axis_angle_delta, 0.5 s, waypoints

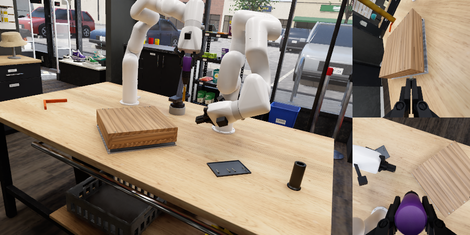R 302 197 365, 38 15 -91, 33 -94 -1, 36. L 371 329 149, 6 -89 -46, -56 35 -75, 2. Camera 1324 738 522, -82 -46 -34, -51 85 9

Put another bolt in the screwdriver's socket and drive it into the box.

right position: 0.0 0.0 0.1; rotation: 0.62 -0.79 0.04 0.1; gripper: 0.1
left position: -3.8 -4.4 0.2; rotation: -0.42 0.85 0.33 35.3; gripper: 0.0
